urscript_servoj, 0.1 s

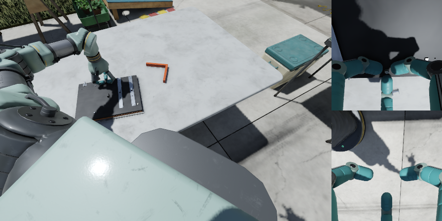R joints 133 66 -126 122 -106 102 -98, 384 -344 1029, 0 0 -100, 43 -90 0, 43, tips 0 -30 133, 26 15 133, -25 14 133. L joints 35 75 -48 80 -127 91 135, 391 586 783, -1 0 -100, -94 33 1, 15, tips 0 15 133, 13 -8 133, -13 -7 133. Torso joints 354. Base. Head 30 59. Camera 83 35 1373, 45 26 -85, 50 -87 0
servoj([2.3234, 1.1442, -2.2046, 2.1225, -1.8466, 1.7781, -1.7035]) # right
rq_move(177) # right
set_thumb([0.000, -0.030, 0.133]) # right
set_index([0.026, 0.015, 0.133]) # right
set_middle([-0.025, 0.014, 0.133]) # right
servoj([0.6087, 1.3111, -0.8464, 1.4039, -2.2183, 1.5844, 2.3625]) # left
rq_move(228) # left
set_thumb([0.000, 0.015, 0.133]) # left
set_index([0.013, -0.008, 0.133]) # left
set_middle([-0.013, -0.007, 0.133]) # left
set_torso([0.354])
set_base([0.000, 0.000, 0.0000])
set_head([0.5230, 1.0213])

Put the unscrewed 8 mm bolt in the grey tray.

set_middle([-0.026, 0.015, 0.133]) # right
servoj([0.6519, 1.3203, -0.9109, 1.4015, -2.1873, 1.5568, 1.7771]) # left
rq_move(229) # left
set_head([0.5211, 1.0213])
